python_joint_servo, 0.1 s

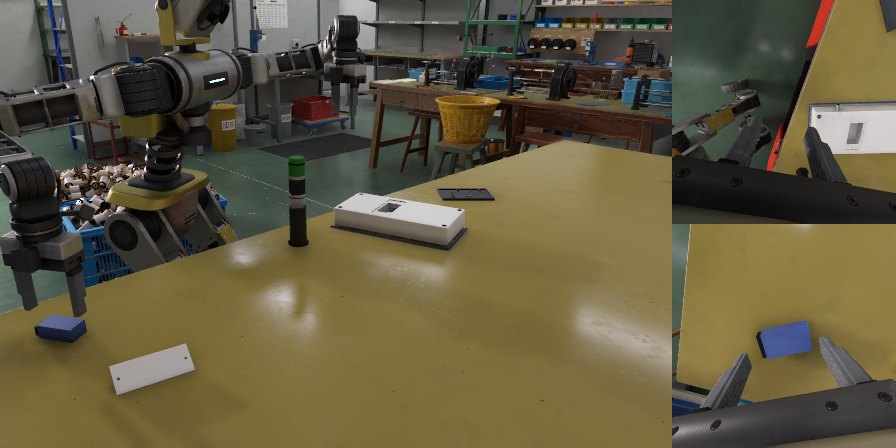R joints 98 133 -107 107 -99 81 -118, 113 -588 56, 1 -1 -100, 100 6 0, 81. L joints 94 57 -71 118 -76 108 127, 365 225 252, -1 -2 -100, 89 -45 0, 50. Torso joints 353. Base. Camera 768 -1191 490, -27 89 -36, 96 29 0
right.servo_j([1.714, 2.328, -1.873, 1.873, -1.730, 1.408, -2.058])
right.gripper.move(0.081)
left.servo_j([1.639, 1.001, -1.238, 2.057, -1.329, 1.879, 2.210])
left.gripper.move(0.050)
torso.move(0.353)
base.move(0.000, 0.000, 0.000)

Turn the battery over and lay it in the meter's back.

right.servo_j([1.723, 2.330, -1.882, 1.870, -1.732, 1.406, -2.060])
left.servo_j([1.644, 0.999, -1.235, 2.053, -1.323, 1.884, 2.211])
torso.move(0.350)
